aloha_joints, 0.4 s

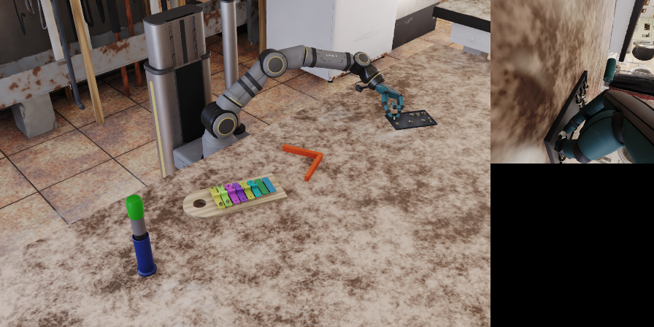R joints -78 44 -22 61 -42 50 17, 443 466 15, 58 -46 -67, 62 78 -1, 4, tips 13 27 104, 13 51 106, 5 37 62. Torso joints 261. Base. Camera 1343 -957 967, -63 52 -58, 66 75 -3
[-1.354, 0.768, -0.391, 1.070, -0.736, 0.875, 0.298, 0.05, 0.013, 0.027, 0.104, 0.013, 0.051, 0.106, 0.005, 0.037, 0.062, 0.261, 0.000, 0.000, 0.000]

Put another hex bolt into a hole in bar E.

[-1.303, 0.816, -0.335, 0.957, -0.674, 0.971, 0.169, 0.05, 0.013, 0.027, 0.105, 0.012, 0.052, 0.106, 0.005, 0.037, 0.062, 0.261, 0.000, 0.000, 0.000]
